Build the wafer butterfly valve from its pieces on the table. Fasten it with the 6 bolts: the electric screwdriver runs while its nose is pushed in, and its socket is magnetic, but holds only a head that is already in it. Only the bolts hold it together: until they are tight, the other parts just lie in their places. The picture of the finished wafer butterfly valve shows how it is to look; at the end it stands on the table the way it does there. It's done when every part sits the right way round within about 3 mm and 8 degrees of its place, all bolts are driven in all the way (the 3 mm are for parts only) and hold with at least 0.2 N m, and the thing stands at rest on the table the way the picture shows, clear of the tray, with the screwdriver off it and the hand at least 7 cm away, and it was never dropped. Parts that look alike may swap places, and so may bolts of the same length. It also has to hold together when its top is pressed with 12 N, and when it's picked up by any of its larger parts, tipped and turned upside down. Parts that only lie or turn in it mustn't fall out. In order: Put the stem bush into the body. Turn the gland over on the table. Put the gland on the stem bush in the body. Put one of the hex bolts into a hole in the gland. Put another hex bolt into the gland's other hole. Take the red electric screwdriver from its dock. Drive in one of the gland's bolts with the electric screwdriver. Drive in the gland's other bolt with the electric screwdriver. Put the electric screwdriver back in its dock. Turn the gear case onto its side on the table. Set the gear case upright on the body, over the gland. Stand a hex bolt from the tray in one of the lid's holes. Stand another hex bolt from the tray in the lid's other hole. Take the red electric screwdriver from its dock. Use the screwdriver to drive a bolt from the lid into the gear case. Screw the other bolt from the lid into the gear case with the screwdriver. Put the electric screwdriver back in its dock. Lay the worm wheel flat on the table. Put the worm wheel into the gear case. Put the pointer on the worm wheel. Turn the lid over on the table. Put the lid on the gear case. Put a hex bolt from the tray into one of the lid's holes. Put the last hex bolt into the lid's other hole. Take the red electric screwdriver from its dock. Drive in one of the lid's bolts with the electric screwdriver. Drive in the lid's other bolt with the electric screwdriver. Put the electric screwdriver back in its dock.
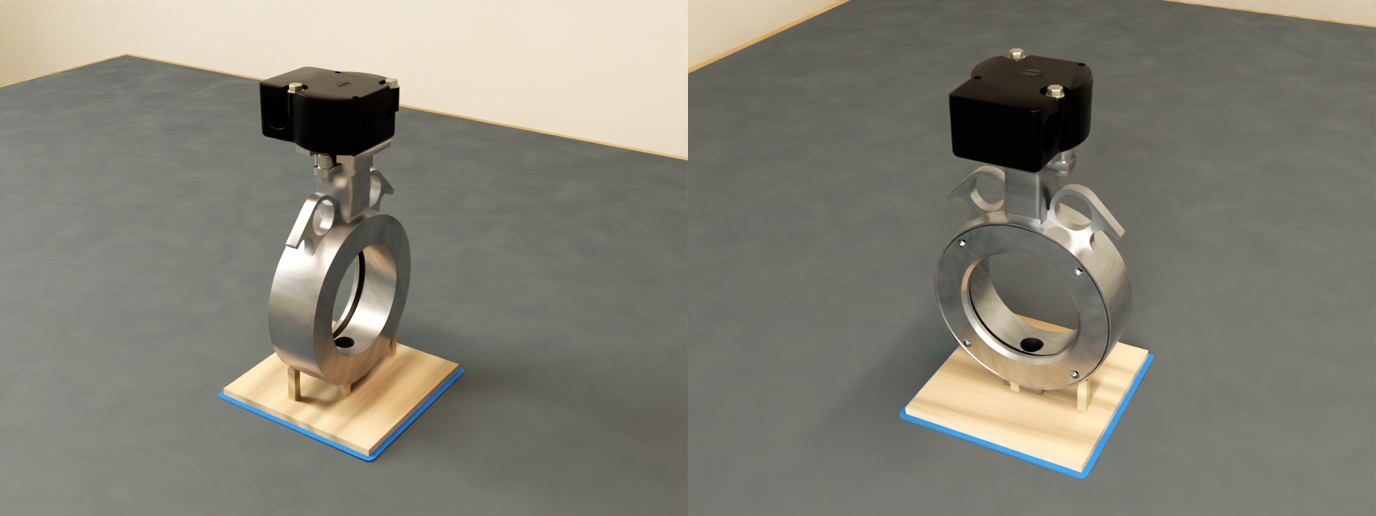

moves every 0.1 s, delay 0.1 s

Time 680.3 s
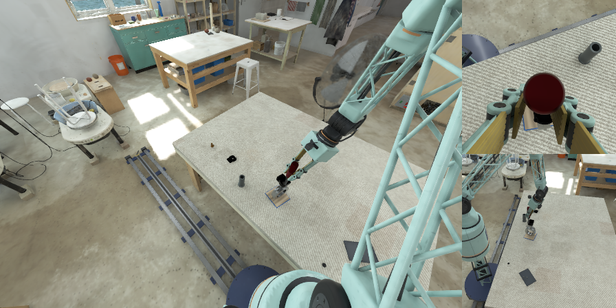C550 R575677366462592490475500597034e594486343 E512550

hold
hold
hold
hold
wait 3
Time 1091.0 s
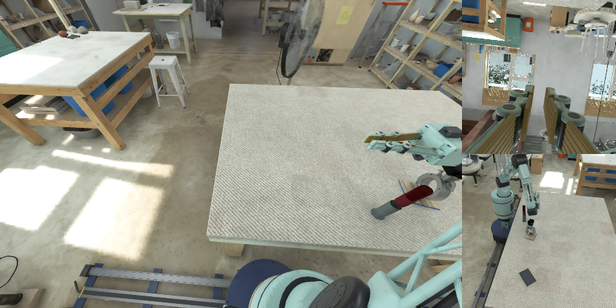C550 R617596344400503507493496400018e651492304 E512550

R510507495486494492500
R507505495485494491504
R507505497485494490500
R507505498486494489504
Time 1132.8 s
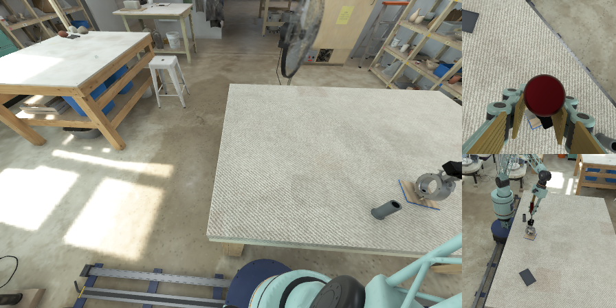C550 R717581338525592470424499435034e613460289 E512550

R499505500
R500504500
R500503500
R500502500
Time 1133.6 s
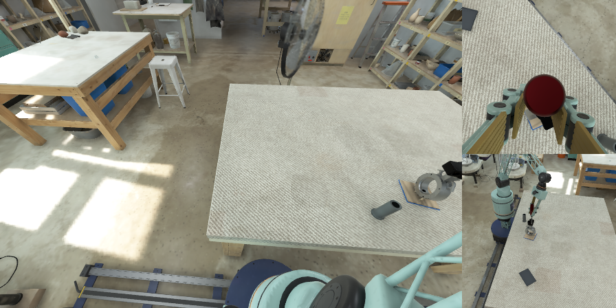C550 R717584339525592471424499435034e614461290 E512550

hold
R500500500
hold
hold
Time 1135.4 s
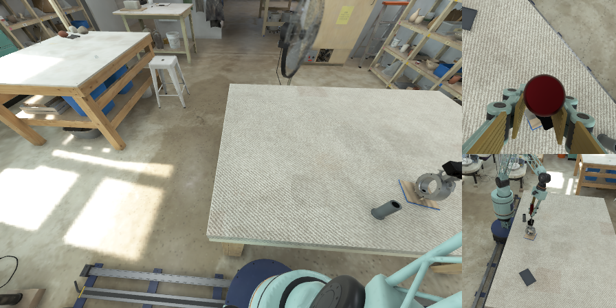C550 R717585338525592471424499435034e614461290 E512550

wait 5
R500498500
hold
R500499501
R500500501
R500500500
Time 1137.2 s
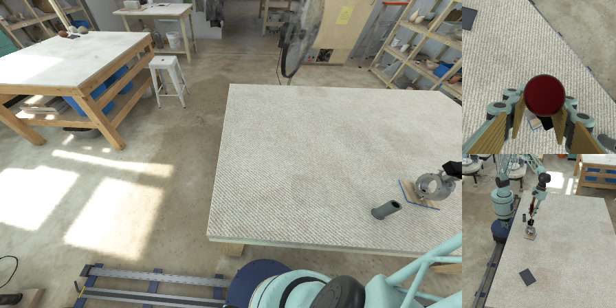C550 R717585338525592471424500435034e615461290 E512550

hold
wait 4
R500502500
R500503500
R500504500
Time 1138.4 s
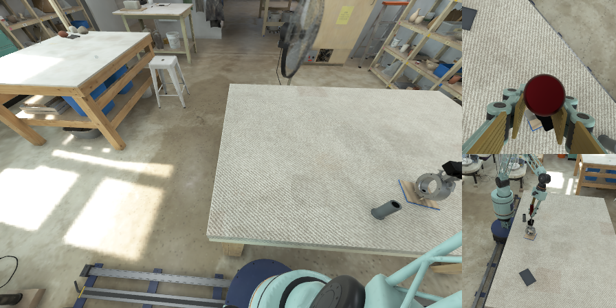C550 R717586338525592470424500435034e615461291 E512550

R500504500
R500504500
R500504500
hold
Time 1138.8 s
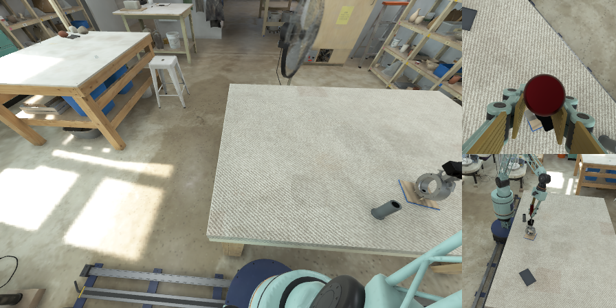C550 R717587338526592470424500435034e615461291 E512550

R501505500
hold
hold
R500505500
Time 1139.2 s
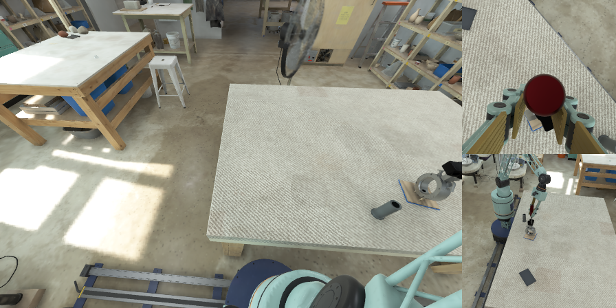C550 R717587338525592470424499435034e615461291 E512550

hold
hold
hold
R500505500
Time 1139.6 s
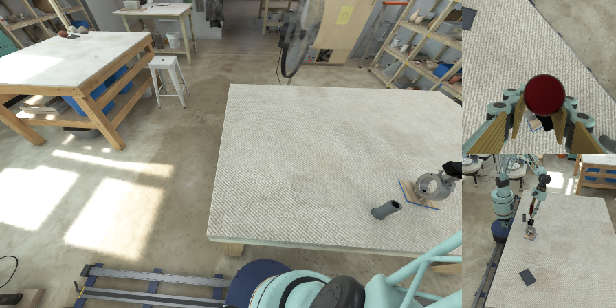C550 R717587338525592470424500435034e615461291 E512550

hold
hold
R501505500
hold
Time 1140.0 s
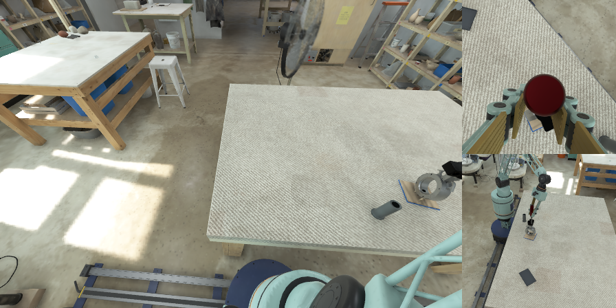C550 R717587339526592470424500434034e615461291 E512550

hold
R500505500
hold
hold
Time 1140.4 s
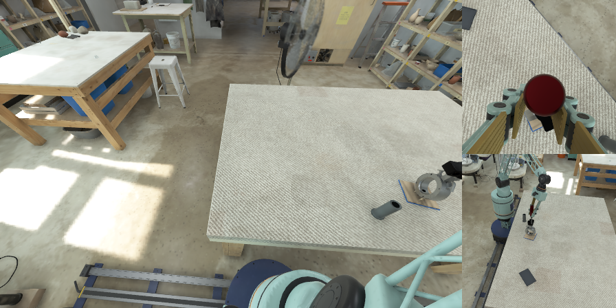C550 R717588338525592470424500435034e615462291 E512550

hold
hold
hold
hold
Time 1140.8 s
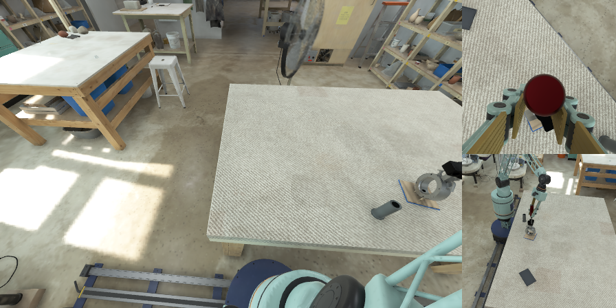C550 R717588338525592470424500435034e615462291 E512550

hold
R500504500
hold
R500504500
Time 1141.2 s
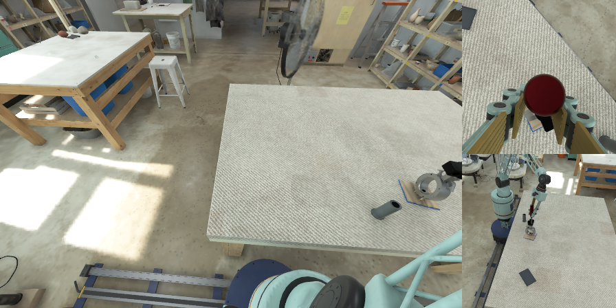C550 R717588338525592470424500435034e615462291 E512550

hold
R500504500
hold
R500505500
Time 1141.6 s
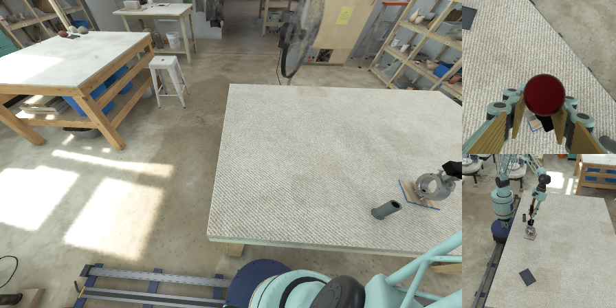C550 R717588338525592470424500434034e615462291 E512550

hold
hold
hold
hold
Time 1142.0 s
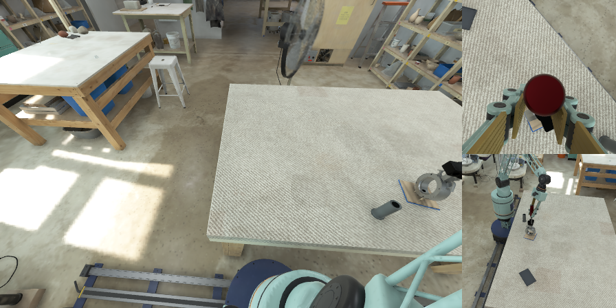C550 R717588338526592470424500434034e615462291 E512550

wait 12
R500502500
R500496501
R500490500
R500487500
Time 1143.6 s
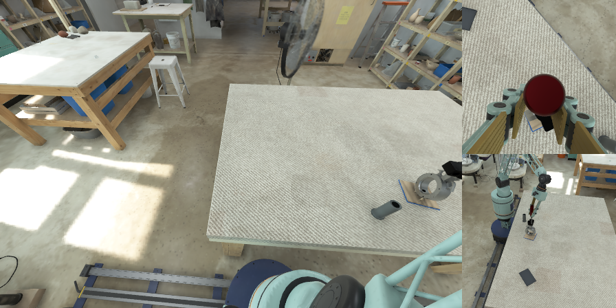C550 R717587338525592470424499435034e615461291 E512550

R498481500
R494480501
R486483501
R477485502500501500500
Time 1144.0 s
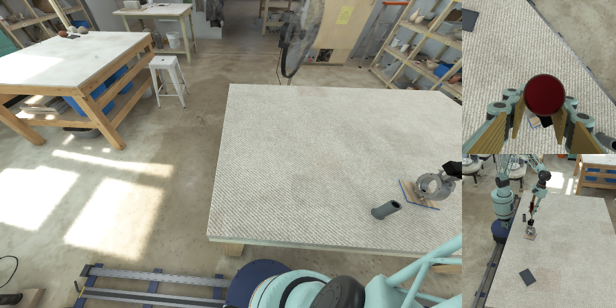C550 R715580339525592471424500434034e613459289 E512550

R469490499500502500500
R464496494500503500500
R459501489500505501500
R456505484500506502500
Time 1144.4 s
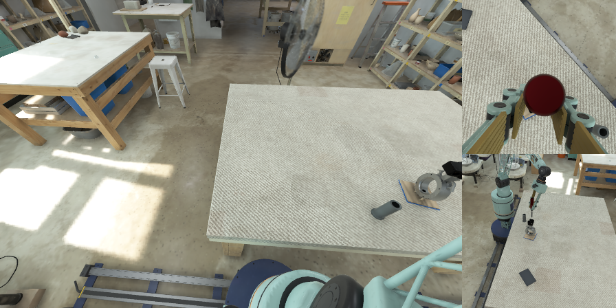C550 R701577337526592471422502437034e603454285 E512550

R455509480500506503500
R456511477500506503500
R457511477500506502500
R457511478500506502500
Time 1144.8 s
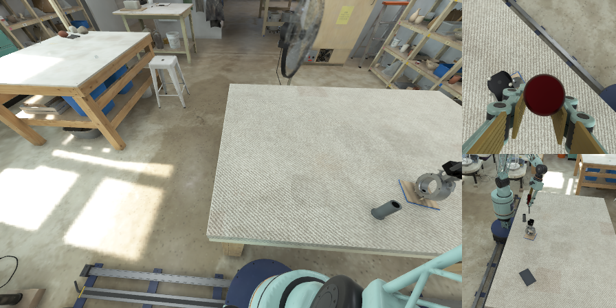C550 R682581328524592469418502443034e592448278 E512550

R456511478500506502500
R458513478500506503500
R460515480499506503500
R466518484499505502500
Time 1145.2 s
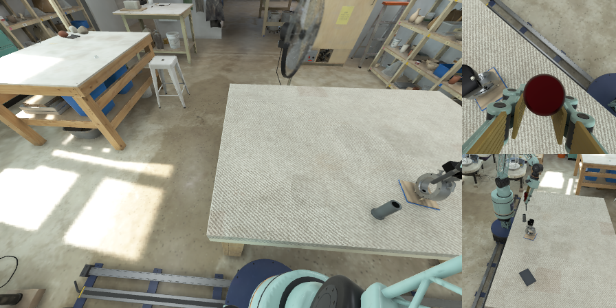C550 R663587319521592468414503450034e583444271 E512550

R473523487499505502500
R481529490500504502500
R489535494500503502500
R495541497
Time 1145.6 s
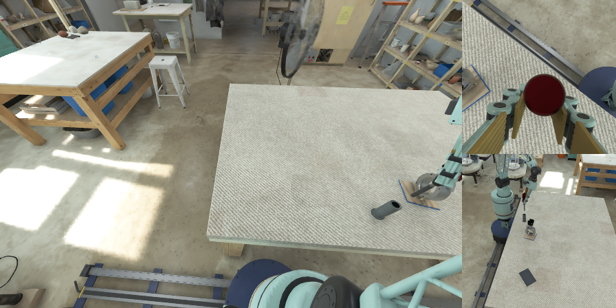C550 R652599313519592466411502455034e580444271 E512550

R498546499500501501500
R499548500
R499546501
R499542500
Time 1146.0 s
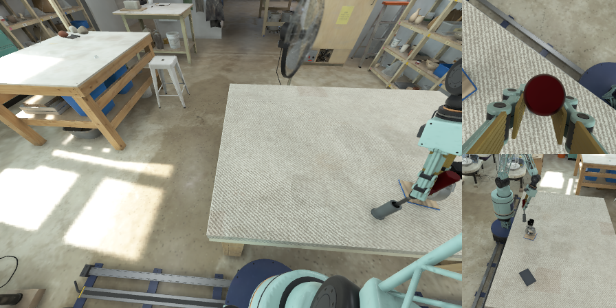C550 R651620313517592464410500457034e590449283 E512550

R499535499
R500527499
R500518500
R499511501
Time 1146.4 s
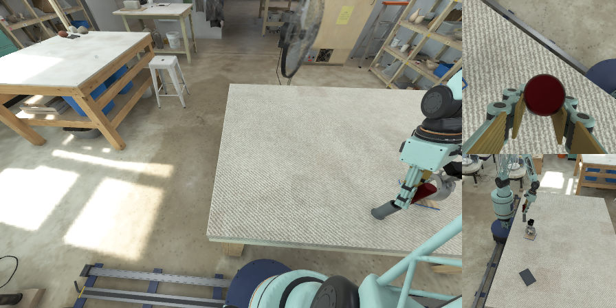C550 R651635312517592465410500456034e598455293 E512550

R499506501
hold
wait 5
R500502500501500500522
hold
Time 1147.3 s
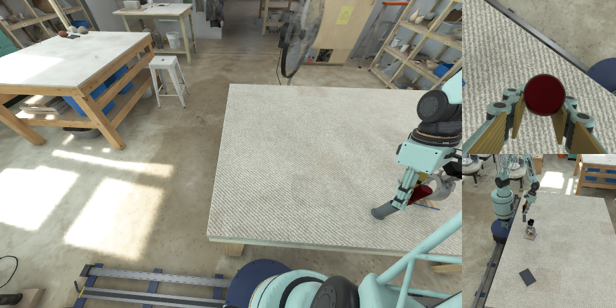C550 R651637313517592465410500456034e600457295 E512550

hold
hold
hold
hold
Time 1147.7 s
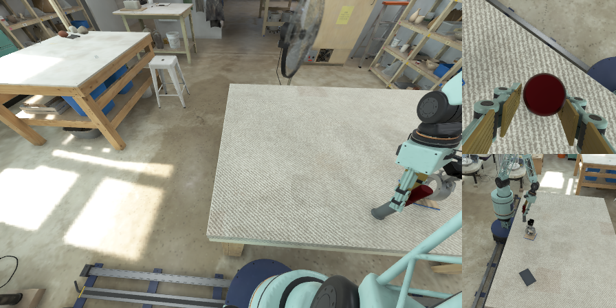C550 R651637313517592466410501456056e600457295 E512550

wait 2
R499499502
R498494505
R496488510
R493483514
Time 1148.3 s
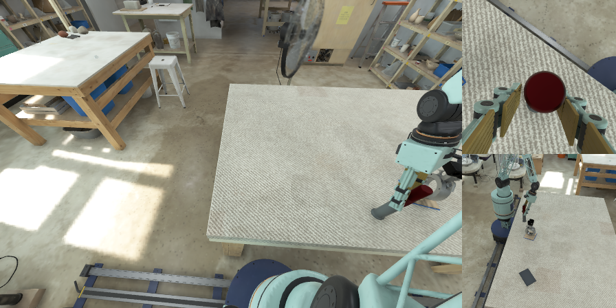C550 R651636314517592466410501456056e599456294 E512550

R492482517
R492483516
R494487513
R496492508
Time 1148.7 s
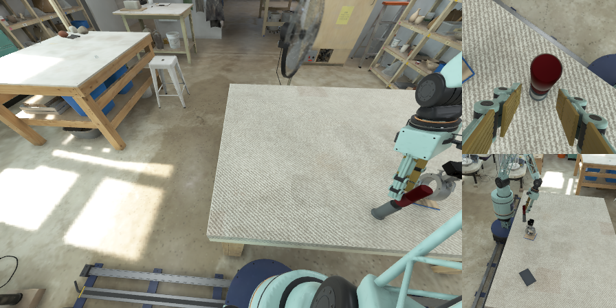C550 R648628320518592466410501456056e593454293 E512550

R498496504
R499498502
hold
hold
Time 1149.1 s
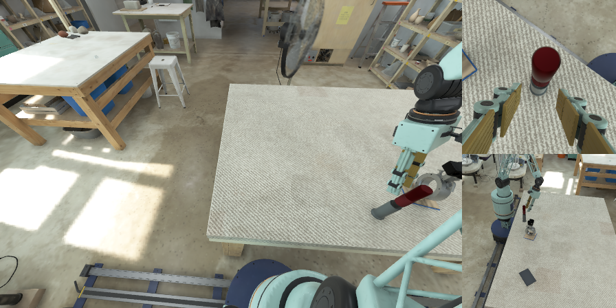C550 R646626323517592466410501456056e591453293 E512550

hold
hold
hold
hold
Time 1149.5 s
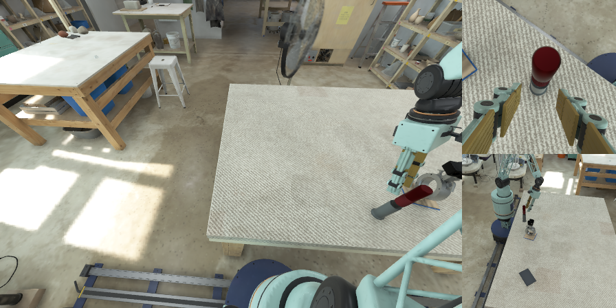C550 R646626323517592466410501456056e592453293 E512550

hold
hold
hold
hold
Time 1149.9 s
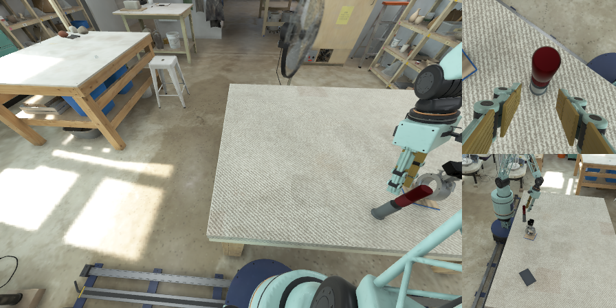C550 R646626323517592466410501456056e592453293 E512550

done
